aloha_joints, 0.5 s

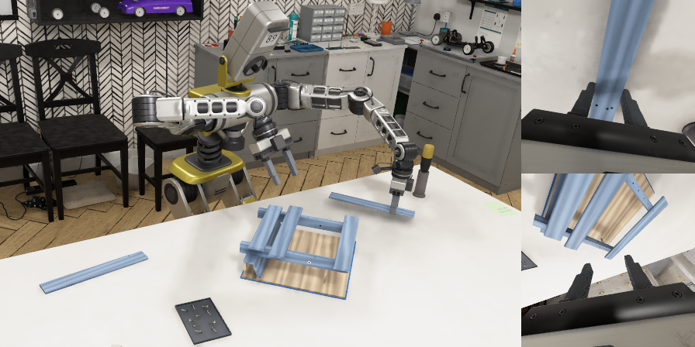R joints 134 58 -115 115 -87 68 -114, 479 -224 267, 53 12 -84, 11 97 21, 54. L joints 98 31 -121 60 -68 71 47, 571 263 40, 0 -2 -100, -41 91 -2, 43. Torso joints 311. Base. Camera 1391 -1341 944, -61 67 -42, 72 69 7
[1.716, 0.542, -2.104, 1.047, -1.195, 1.242, 0.827, 0.39, 2.342, 1.019, -2.013, 2.010, -1.513, 1.185, -1.986, 0.49, 0.311, 0.000, 0.000, 0.000]

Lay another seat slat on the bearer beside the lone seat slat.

[1.730, 0.565, -1.939, 0.963, -0.819, 1.481, 1.135, 0.30, 2.278, 1.028, -1.906, 1.992, -1.305, 0.974, -2.087, 0.54, 0.311, 0.000, 0.000, 0.000]
